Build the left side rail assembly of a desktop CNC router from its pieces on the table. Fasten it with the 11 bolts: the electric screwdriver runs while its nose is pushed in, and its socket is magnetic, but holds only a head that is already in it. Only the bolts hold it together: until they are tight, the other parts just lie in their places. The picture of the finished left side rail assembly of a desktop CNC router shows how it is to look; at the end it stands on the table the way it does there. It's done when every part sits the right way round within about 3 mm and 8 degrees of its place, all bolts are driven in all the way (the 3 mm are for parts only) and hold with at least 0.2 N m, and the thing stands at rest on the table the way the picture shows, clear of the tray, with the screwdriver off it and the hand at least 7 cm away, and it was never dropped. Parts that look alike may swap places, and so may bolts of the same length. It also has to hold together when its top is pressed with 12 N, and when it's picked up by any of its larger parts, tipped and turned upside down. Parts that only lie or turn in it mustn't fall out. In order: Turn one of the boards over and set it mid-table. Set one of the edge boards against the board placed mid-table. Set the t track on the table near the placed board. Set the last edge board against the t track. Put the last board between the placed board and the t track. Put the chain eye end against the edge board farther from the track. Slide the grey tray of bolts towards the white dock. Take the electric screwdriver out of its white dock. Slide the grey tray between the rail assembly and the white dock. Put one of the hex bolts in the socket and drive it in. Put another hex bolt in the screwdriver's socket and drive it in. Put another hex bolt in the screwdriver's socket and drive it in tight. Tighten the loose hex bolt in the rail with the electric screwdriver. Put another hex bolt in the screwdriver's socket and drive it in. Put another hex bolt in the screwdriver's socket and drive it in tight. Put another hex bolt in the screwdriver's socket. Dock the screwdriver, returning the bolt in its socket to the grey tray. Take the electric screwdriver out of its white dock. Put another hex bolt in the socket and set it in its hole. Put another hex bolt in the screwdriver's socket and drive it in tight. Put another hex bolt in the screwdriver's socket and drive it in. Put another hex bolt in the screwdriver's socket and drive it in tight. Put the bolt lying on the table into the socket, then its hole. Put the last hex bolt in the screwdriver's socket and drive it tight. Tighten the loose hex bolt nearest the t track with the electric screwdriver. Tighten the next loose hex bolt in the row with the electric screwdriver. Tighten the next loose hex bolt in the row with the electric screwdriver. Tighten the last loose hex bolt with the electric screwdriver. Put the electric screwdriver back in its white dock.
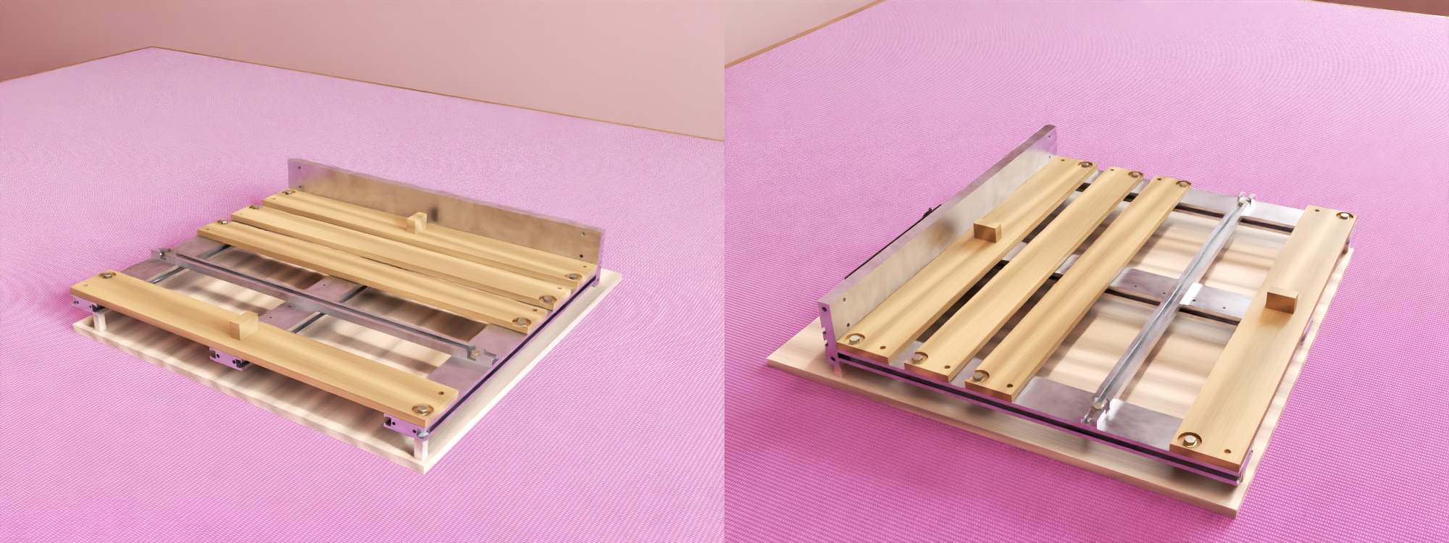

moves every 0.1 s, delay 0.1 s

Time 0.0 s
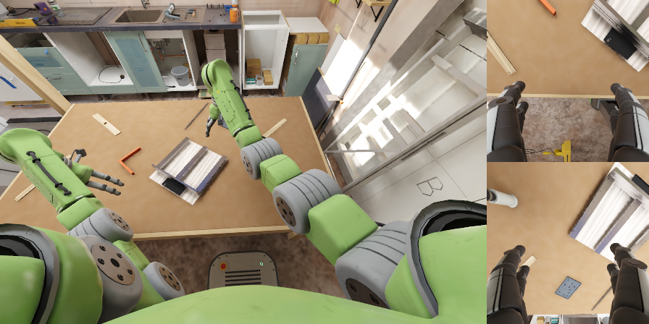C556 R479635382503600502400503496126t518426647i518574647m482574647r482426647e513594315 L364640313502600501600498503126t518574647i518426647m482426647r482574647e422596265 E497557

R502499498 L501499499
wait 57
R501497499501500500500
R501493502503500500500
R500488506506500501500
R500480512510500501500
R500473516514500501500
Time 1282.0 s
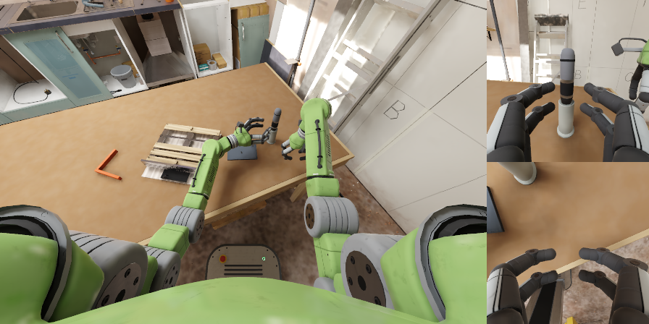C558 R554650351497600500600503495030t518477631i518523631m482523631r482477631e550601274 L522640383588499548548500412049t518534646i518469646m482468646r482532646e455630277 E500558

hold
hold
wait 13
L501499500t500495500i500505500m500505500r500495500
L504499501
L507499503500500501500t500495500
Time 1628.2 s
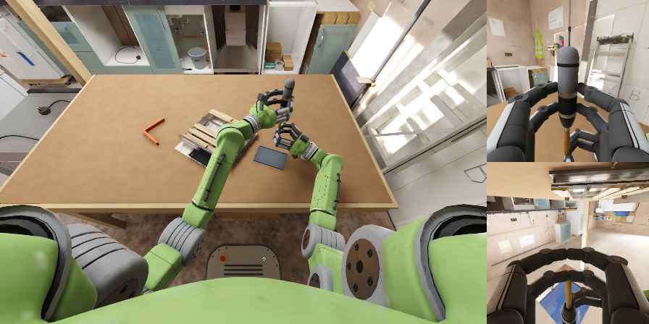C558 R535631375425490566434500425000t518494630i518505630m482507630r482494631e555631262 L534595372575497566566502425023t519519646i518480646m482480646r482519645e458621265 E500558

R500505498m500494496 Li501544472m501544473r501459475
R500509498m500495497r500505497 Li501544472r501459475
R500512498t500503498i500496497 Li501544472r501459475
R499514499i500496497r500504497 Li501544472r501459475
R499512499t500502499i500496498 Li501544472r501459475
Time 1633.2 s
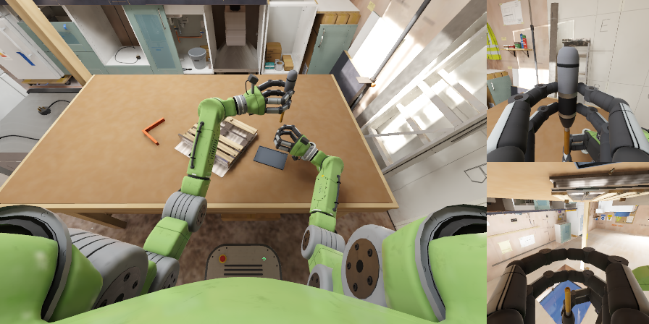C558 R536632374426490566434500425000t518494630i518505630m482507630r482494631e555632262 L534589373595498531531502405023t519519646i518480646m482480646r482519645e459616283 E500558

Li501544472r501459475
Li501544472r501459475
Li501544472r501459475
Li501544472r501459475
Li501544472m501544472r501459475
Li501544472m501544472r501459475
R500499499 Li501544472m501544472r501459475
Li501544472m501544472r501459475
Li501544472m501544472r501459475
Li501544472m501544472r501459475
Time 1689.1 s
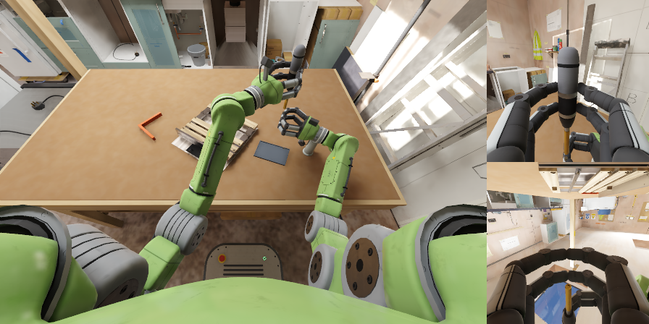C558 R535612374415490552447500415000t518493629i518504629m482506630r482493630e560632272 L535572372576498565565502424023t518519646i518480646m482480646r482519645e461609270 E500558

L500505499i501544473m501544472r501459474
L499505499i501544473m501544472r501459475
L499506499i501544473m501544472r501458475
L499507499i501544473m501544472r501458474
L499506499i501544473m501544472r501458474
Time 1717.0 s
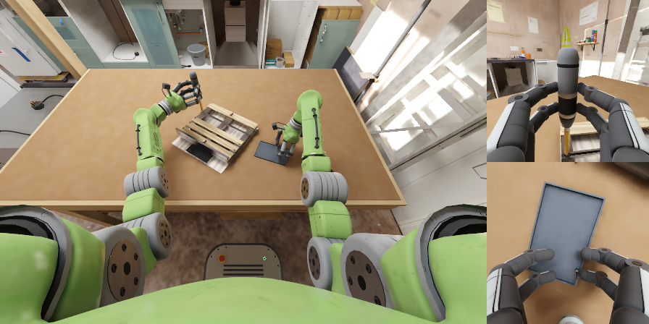C558 R543656364479597489505512599034t518475630i518525631m482525630r482475631e552603293 L444617420566497575575502434023t518519646i518480646m482480646r482519645e430610300 E500558

L501501499i501544473m501543474r501458473
L500501498i501544473m501543474r501458473
L500501498t499470484i501544473m501543474r501458473
Li501544473m501543474r501458473
Li501544473m501543474r501458473
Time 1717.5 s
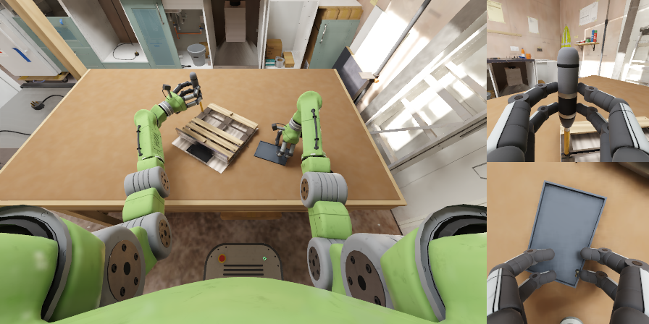C558 R543657364479597490505512599034t518475630i518525631m482525630r482475631e552603293 L444618420566497575575502434023t518519646i518480646m482480646r482519645e430611300 E500558

Li501544473m501543474r501458473
Li501544473m501543474r501458473
Li501544473m501543474r501458473
Li501544473m501543474r501458473
Li501544473m501543474r501458473
Li501544473m501543474r501458473
Li501544473m501543474r501458473
Li501544473m501543474r501458473
Lt501470484i501544473m501543474r501458473
Li501544473m501543474r501458473
Li501544473m501543474r501458473
Li501544473m501543474r501458473
Li501544473m501543474r501458473
Li501544473m501543474r501458473
Li501544473m501543474r501458473
Li501544473m501543474r501458473
Li501544473m501543474r501458473
Li501544473m501543474r501458473
Li501544473m501543474r501458473
Lt499470484i501544473m501543474r501458473
Li501544473m501543474r501458473
Li501544473m501543474r501458473
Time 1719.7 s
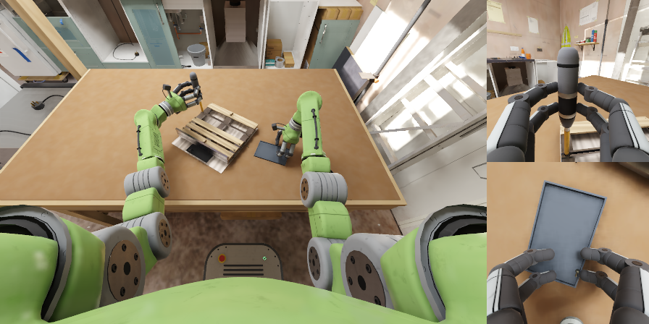C558 R543657364479597490505512599034t518475630i518525631m482525630r482475631e552603293 L444618420566497575575502434023t518519646i518480646m482480646r482519645e430610300 E500558

Li501544473m501543474r501458473
Li501544473m501543474r501458473
Li501544473m501543474r501458473
Li501544473m501543474r501458473
Li501544473m501543474r501458473
Li501544473m501543474r501458473
Li501544473m501543474r501458473
Li501544473m501543474r501458473
Li501544473m501543474r501458473
Li501544473m501543474r501458473
Li501544473m501543474r501458473
Li501544473m501543474r501458473
Li501544473m501543474r501458473
Li501544473m501543474r501458473
L500498499t501470484i501544473m501543474r501458473
L500497499i501544473m501543474r501458473
L501496499i501544473m501543474r501458473
Li501544473m501543474r501458473
L502496498i501544473m501543474r501458473
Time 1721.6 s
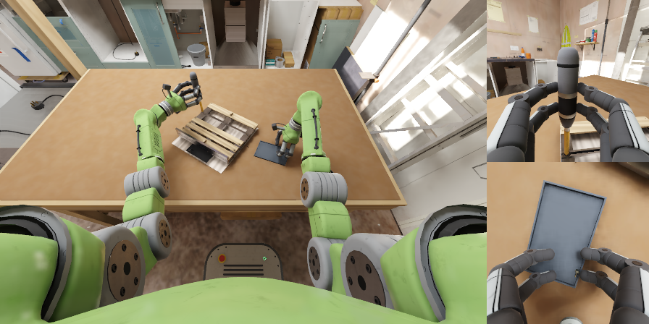C558 R543657364479597489505512599034t518475630i518525631m482525630r482475631e552603292 L444618420566497575575501434023t519519646i518480646m482480646r482519645e430610300 E500558

L501498498i501544473m501543474r501458473
L501500498i501544473m501543474r501458473
L500501499i501544473m501543474r501458473
L500501499i501544473m501543474r501458473
L500500498i501544473m501543474r501458473
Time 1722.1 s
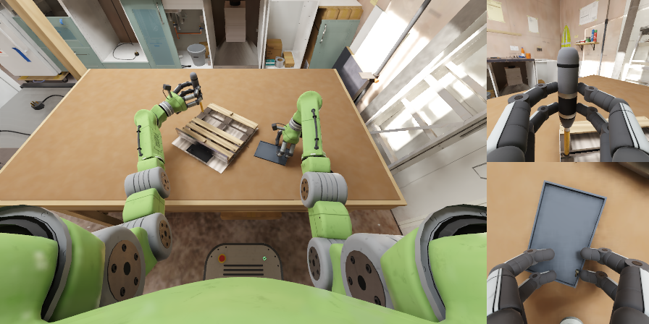C558 R543657364479597490505512599034t518475630i518525631m482525630r482475631e552603292 L444618420566497575575501434023t519519646i518480646m482480646r482519645e431611300 E500558

Li501544473m501543474r501458473
Li501544473m501543474r501458473
L501498499i501544473m501543474r501458473
R500500499 Li501544473m501543474r501458473
Li501544473m501543474r501458473
Li501544473m501543474r501458473
Li501544473m501543474r501458473
Li501544473m501543474r501458473
Li501544473m501543474r501458473
Li501544473m501543474r501458473
Rm500500501 Li501544473m501543474r501458473
Li501544473m501543474r501458473
Li501544473m501543474r501458473
Li501544473m501543474r501458473
Li501544473m501543474r501458473
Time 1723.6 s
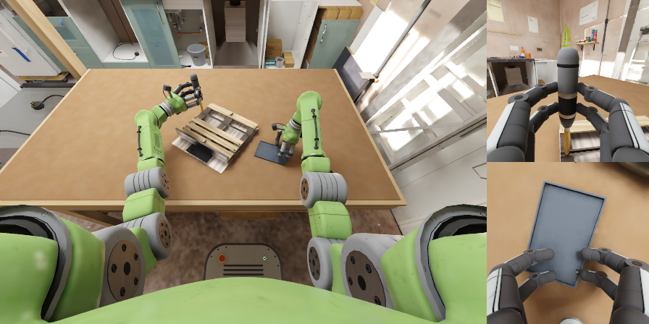C558 R543657364479597490505512599035t518475630i518525631m482525631r482475631e552603293 L444619420566497575575501434023t519519646i518480646m482480646r482519645e431611300 E500558

Li501544473m501543474r501458473
Li501544473m501543474r501458473
Li501544473m501543474r501458473
Li501544473m501543474r501458473
Li501544473m501543474r501458473
Li501544473m501543474r501458473
Li501544473m501543474r501458473
Li501544473m501543474r501458473
Lt499470484i501544473m501543474r501458473
Li501544473m501543474r501458473
Li501544473m501543474r501458473
Li501544473m501543474r501458473
Lt501470484i501544473m501543474r501458473
Li501544473m501543474r501458473
Li501544473m501543474r501458473
Li501544473m501543474r501458473
Li501544473m501543474r501458473
Li501544473m501543474r501458473
Li501544473m501543474r501458473
Li501544473m501543474r501458473
Rm500501500 Li501544473m501543474r501458473
Li501544473m501543474r501458473
Li501544473m501543474r501458473
Li501544473m501543474r501458473
Rm500499500 L501500499i501544473m501543474r501458473
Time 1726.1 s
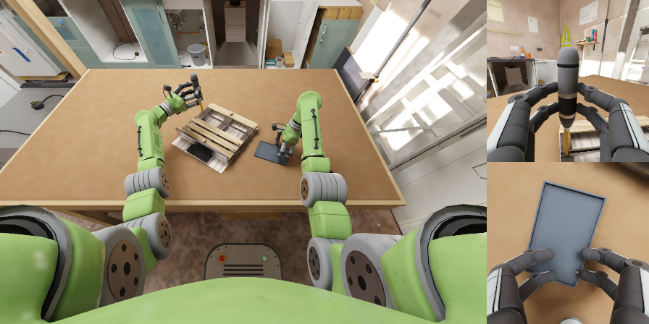C558 R543657364479597490505512599035t518475630i518525631m482526630r482475631e552603292 L444619420566497575575501434023t518519646i518480646m482480646r482519645e431611300 E500558

L501503499i501544473m501543474r501458473
L501504499i501544473m501543474r501458473
L501506498i501544473m501543474r501458473
L501507498i501544473m501543474r501458473
Li501544473m501543474r501458473
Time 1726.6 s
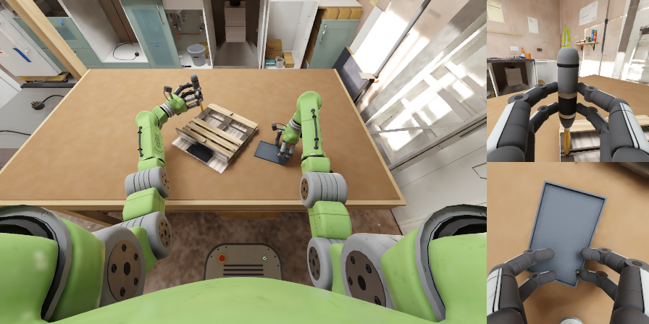C558 R543657364479597490505512599035t518475630i518525631m482525630r482475631e551603293 L444620420566497575575502434023t519519646i518480646m482480646r482519645e430611300 E500558

Li501544473m501543474r501458473
Li501544473m501543474r501458473
Li501544473m501543474r501458473
Li501544473m501543474r501458473
Li501544473m501543474r501458473
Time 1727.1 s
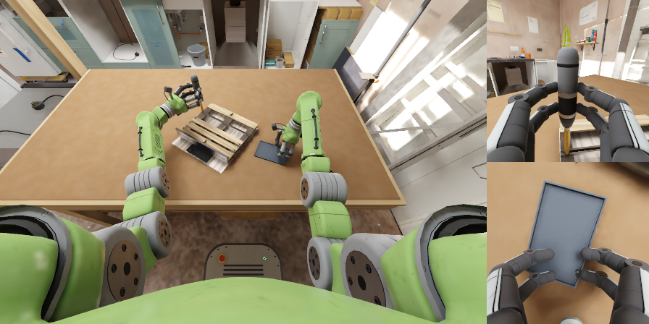C558 R543657364479597490505512599035t518475630i518525631m482525630r482475631e551603293 L444620420566497575575502434023t519519646i518480646m482480646r482519645e430611300 E500558

Lt499470484i501544473m501543474r501458473
L500505498i501544473m501543475r501458473
Li501544473m501543475r501458473
R500500497 Li501544473m501543474r501458473
R500500495 L501505499i501544473m501543474r501458473
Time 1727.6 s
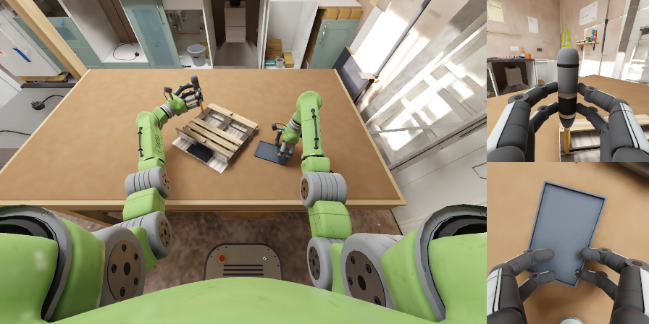C558 R543657364479597490505512599035t518475630i518525631m482525630r482475631e551603293 L444620420566496575575502434023t518519646i518480646m482480646r482519645e430611300 E500558

R500500494 Li501544473m501543474r501458473
R500500494m500497500 Li501544473m501543474r501458473
R500499495m500498501 Li501544473m501543474r501458473
R500495497 L500505499i501544473m501543474r501458473
R500490500 Li501544473m501543474r501458473
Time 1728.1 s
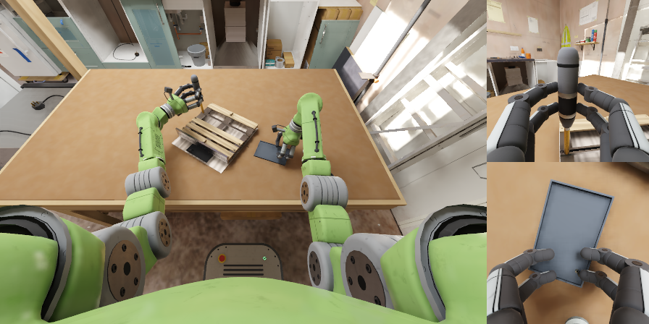C558 R543656362479597490505512599035t518475630i518525631m482524631r482475631e551604291 L444621420566497575575502434023t518519646i518480646m482480646r482519645e430611301 E500558

R500487502m500501500 Li501544473m501543474r501458473
R500486503 L500505498i501544473m501543474r501458473
R499489502 Li501544473m501543474r501458473
L501505499i501544473m501543474r501458473
L501505499i501544473m501543474r501458473
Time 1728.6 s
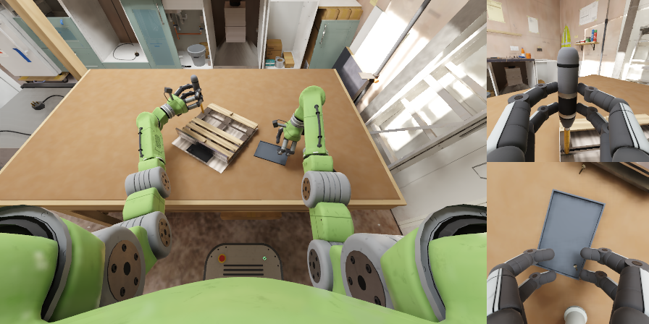C558 R543651363479597490505512599034t518475630i518525631m482525631r482475631e551600292 L444621420566496575576502434023t518519646i518480646m482480646r482519645e430611301 E500558

Li501544473m501543474r501458473
Li501544473m501543474r501458473
L500506499i501544473m501543474r501458473
Li501544473r501458473
Li501544473m501543475
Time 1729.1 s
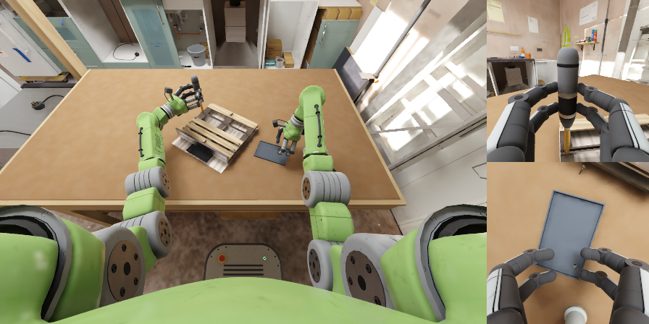C558 R543651363479597490505512599034t518475630i518525631m482525631r482475631e551600292 L444621420566496575575502434023t518519646i518480646m482480646r482519645e430611301 E500558

Li501544473m501543475
Lr501458473
Lr501458473
Lr501458473
L501506498r501458473
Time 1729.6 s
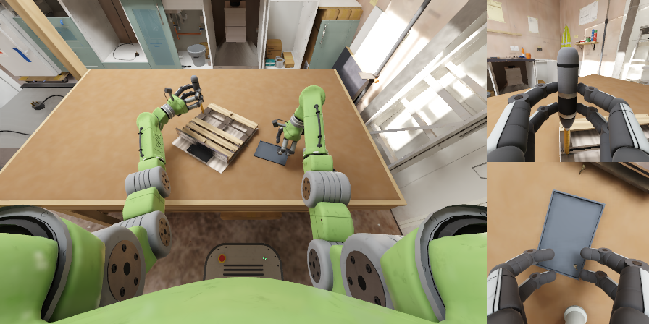C558 R543651363479597490505512599034t518475630i518525631m482525631r482475631e551600292 L444621420566496575575502434023t518519646i518480646m482480646r482519645e430611301 E500558

Lt500469484i501543474
hold
L500505499
hold
L500506498
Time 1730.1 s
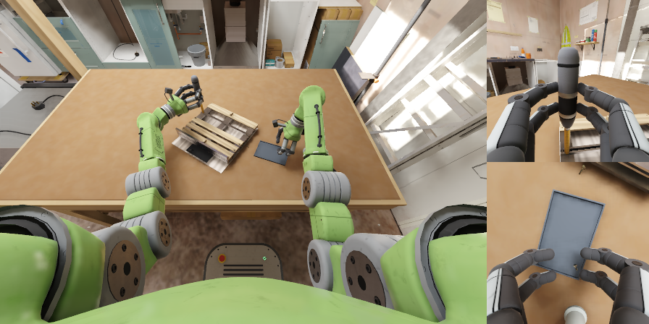C558 R543651363479597490505512599034t518475630i518525631m482525631r482475631e551600292 L444621420566496575576502434023t518519646i518480646m482481646r482520645e430611301 E500558

hold
hold
hold
hold
hold
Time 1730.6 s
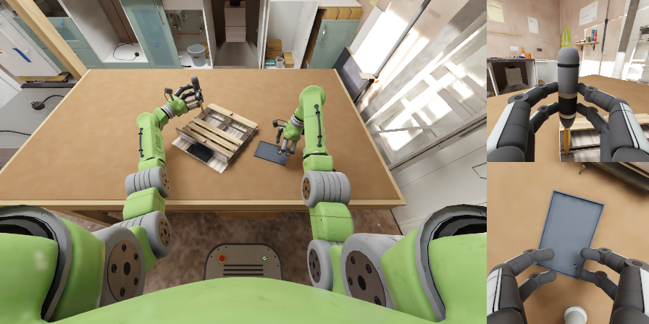C558 R543651363479597490505512599034t518475630i518525631m482525631r482475631e551600292 L444622420566496575576502434023t518519646i518480646m482481646r482520645e430611301 E500558

hold
hold
hold
hold
hold
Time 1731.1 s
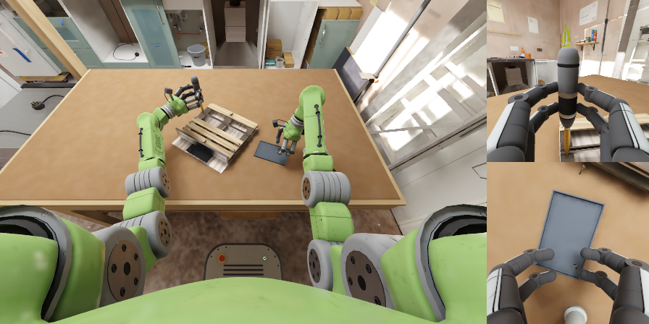C558 R543651363479597490505512599034t518475630i518525631m482525631r482475631e551600292 L444622420566496575575502434023t518519646i518480646m482481646r482520645e430611301 E500558

hold
hold
hold
hold
hold
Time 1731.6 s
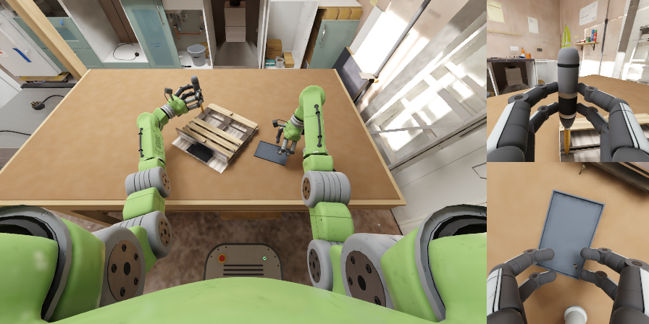C558 R543651363479597490505512599034t518475630i518525631m482525631r482475631e551600292 L444622420566496575575502434023t518519646i518480646m482481646r482520645e430611301 E500558

hold
hold
hold
Lm500542475
hold
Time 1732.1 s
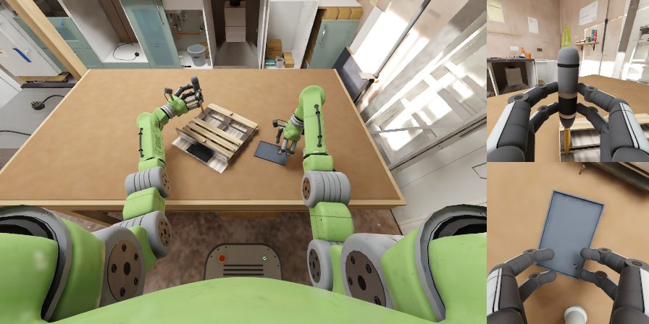C558 R543651363479597490505512599034t518475630i518525631m482525631r482475631e551600292 L444622420566496575575502434023t518519646i518480646m482481646r482520645e430611301 E500558

hold
hold
hold
hold
hold
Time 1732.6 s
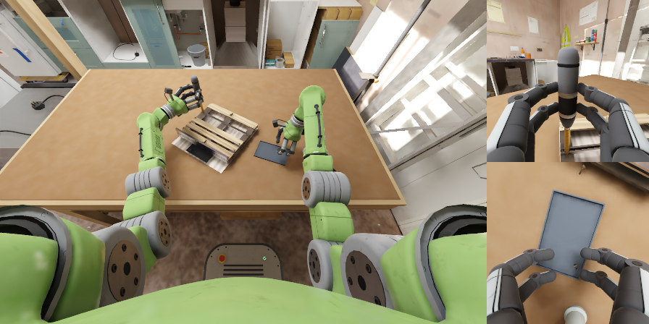C558 R543651363479597490505512599034t518475630i518525631m482525631r482475631e551600292 L444622420566496575575502434023t518519646i518480646m482481646r482520645e430611301 E500558

hold
hold
hold
hold
hold
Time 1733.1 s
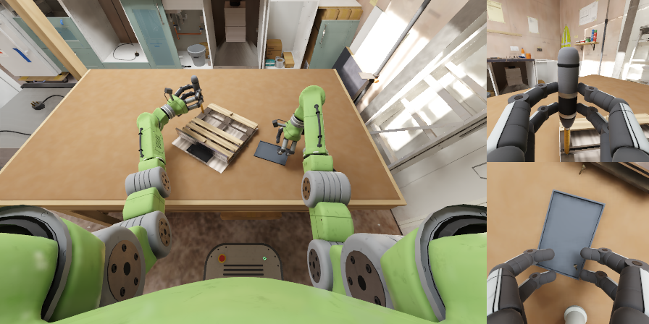C558 R543651363479597490505512599034t518475630i518525631m482525631r482475631e551600292 L444622420566496575575502434023t518519646i518480646m482481646r482520645e430611301 E500558

hold
hold
hold
hold
hold
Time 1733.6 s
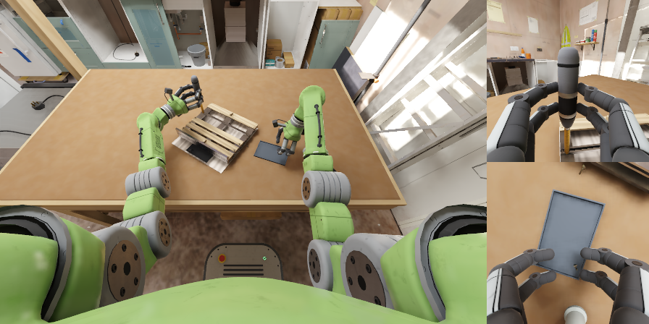C558 R543651363479597490505512599034t518475630i518525631m482525631r482475631e551600292 L444622420566496575575502434023t518519646i518480646m482481646r482520645e430611301 E500558

hold
hold
hold
Lr500457472
Li500543474
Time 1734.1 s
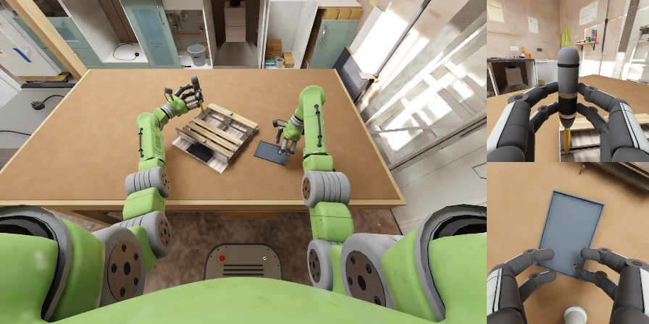C558 R543651363479597490505512599034t518475630i518525631m482525631r482475631e551600292 L444622420566496575575502434023t518519646i518480646m482481646r482520645e430611301 E500558

hold
hold
hold
hold
Lt501469483
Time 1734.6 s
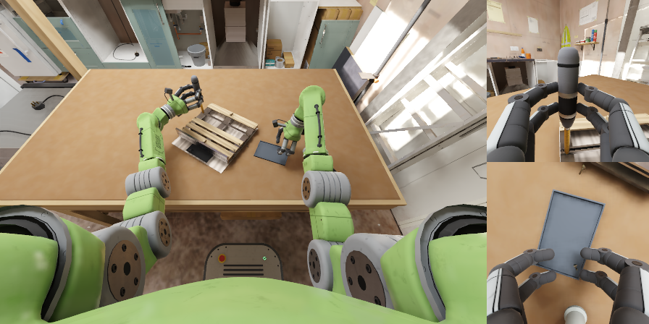C558 R543651363479597490505512599034t518475630i518525631m482525631r482475631e551600292 L444622420566496575575502434023t518519646i518480646m482481646r482520645e430611301 E500558

hold
hold
hold
hold
hold
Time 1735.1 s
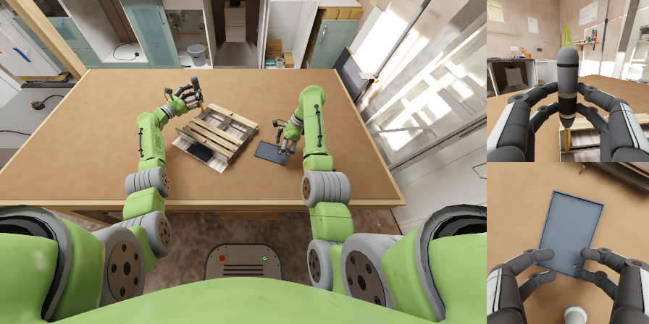C558 R543651363479597490505512599034t518475630i518525631m482525631r482475631e551600292 L444622420566496575576502434023t519519646i518480646m482480646r482520645e430611301 E500558

Lt499469484
hold
hold
hold
hold
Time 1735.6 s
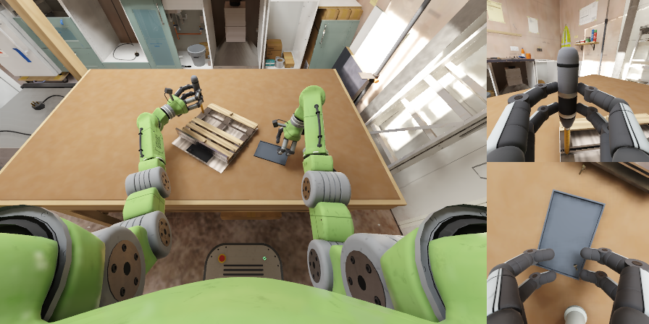C558 R543651363479597490505512599034t518475630i518525631m482525631r482475631e551600292 L444622420566496575575502434023t518519646i518480646m482480646r482519645e430611301 E500558

hold
hold
hold
hold
hold
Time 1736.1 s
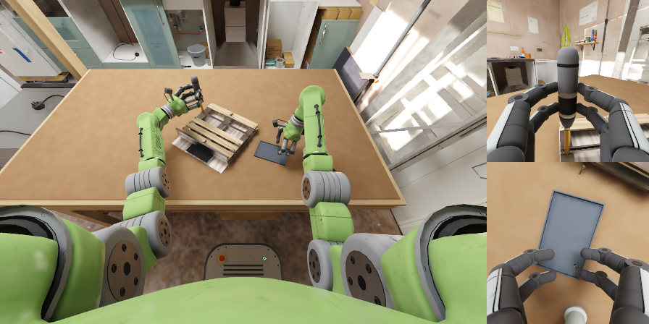C558 R543651363479597490505512599034t518475630i518525631m482525631r482475631e551600292 L444622420566496575575502434023t518519646i518480646m482480646r482519645e430611301 E500558

hold
hold
hold
hold
hold
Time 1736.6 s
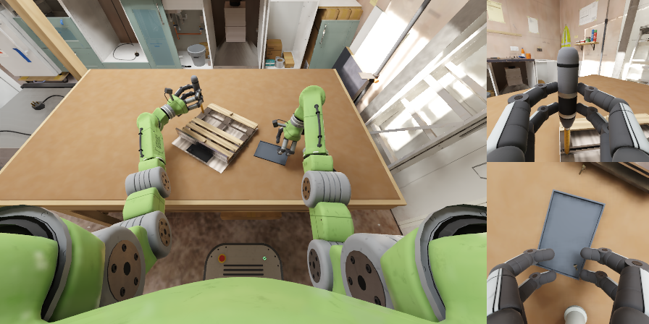C558 R543651363479597490505512599034t518475630i518525631m482525631r482475631e551600292 L444622420566496575575502434023t518519646i518480646m482480646r482519645e430611301 E500558

hold
hold
hold
hold
hold
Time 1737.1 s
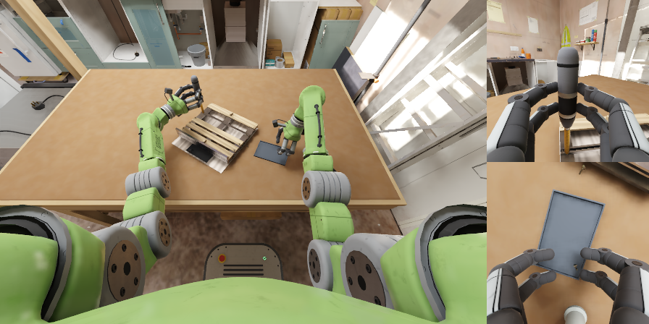C558 R543651363479597490505512599034t518475630i518525631m482525631r482475631e551600292 L444622420566496575575502434023t518519646i518480646m482480646r482519645e430611301 E500558

hold
hold
hold
hold
hold
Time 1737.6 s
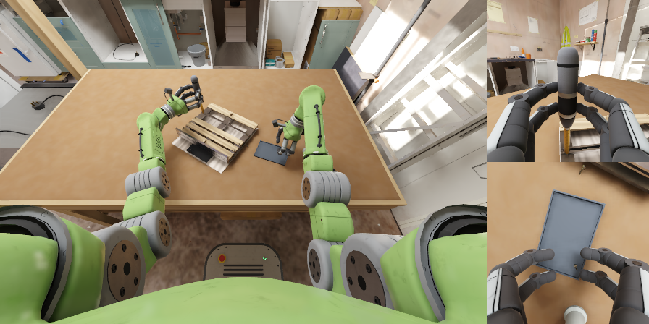C558 R543651363479597490505512599034t518475630i518525631m482525631r482475631e551600292 L444622420566496575575502434023t518519646i518480646m482480646r482519645e430611301 E500558

hold
hold
hold
hold
hold
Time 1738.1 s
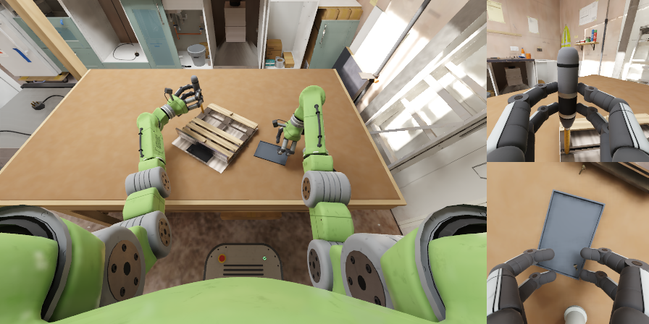C558 R543651363479597490505512599034t518475630i518525631m482525631r482475631e551600292 L444622420566496575575502434023t518519646i518480646m482480646r482519645e430611301 E500558

hold
hold
hold
hold
Lm500542476
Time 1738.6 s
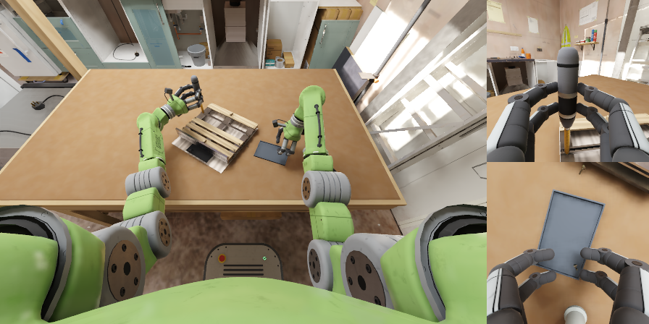C558 R543651363479597490505512599034t518475630i518525631m482525631r482475631e551600292 L444622420566496575575502434023t518519646i518480646m482480646r482519645e430611301 E500558

hold
hold
Lt500469484
hold
hold
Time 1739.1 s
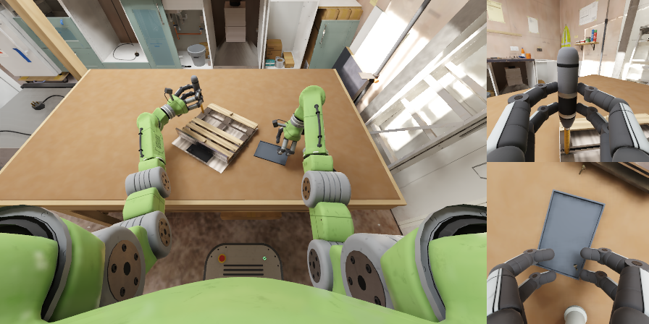C558 R543651363479597490505512599034t518475630i518525631m482525631r482475631e551600292 L444622420566496575575502434023t518519646i518480646m482480646r482519645e430611301 E500558

hold
hold
hold
hold
hold
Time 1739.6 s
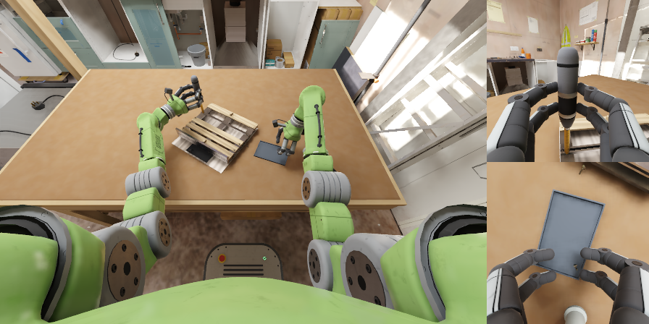C558 R543651363479597490505512599034t518475630i518525631m482525631r482475631e551600292 L444622420566496575575502434023t518519646i518480646m482480646r482519645e430611301 E500558

hold
hold
Lm500543475
hold
L501504499
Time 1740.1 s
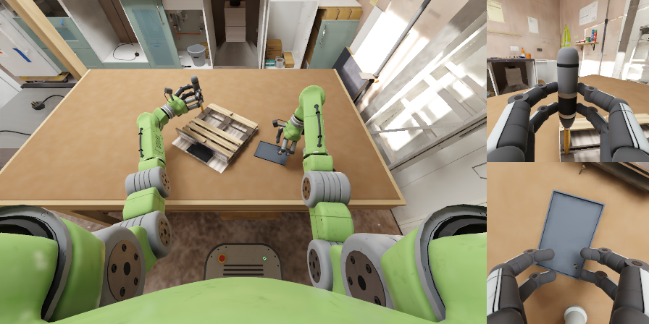C558 R543651363479597490505512599034t518475630i518525631m482525631r482475631e551600292 L444622420566496575575502434023t518519646i518480646m482480646r482519645e430611301 E500558

L501501499
L501496498
L501489498r500458473
L501484498
L500480499
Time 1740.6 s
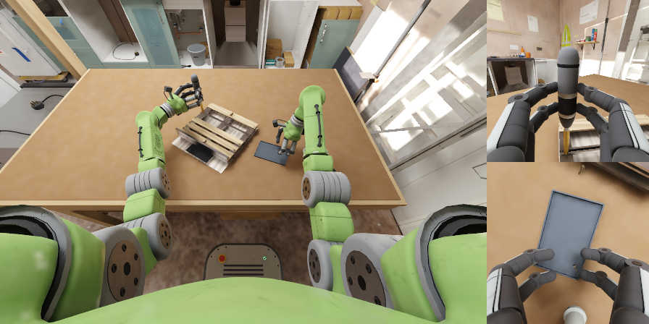C558 R543651363479597489505512599034t518475630i518525631m482525631r482475631e552600291 L445619420566497575575501434023t518519646i518480646m482480646r482519645e431611299 E500558

L500486498
hold
hold
L501499499
hold
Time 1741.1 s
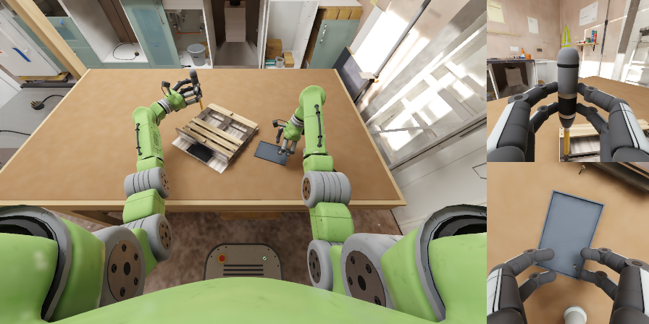C558 R543651363479597490505512599034t518475630i518525631m482525631r482475631e551600291 L445615420566497575575501434023t518519646i518480646m482480646r482519645e431610299 E500558

hold
hold
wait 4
R501499499500502500500
R500499499500507499500
R500499500500515498500
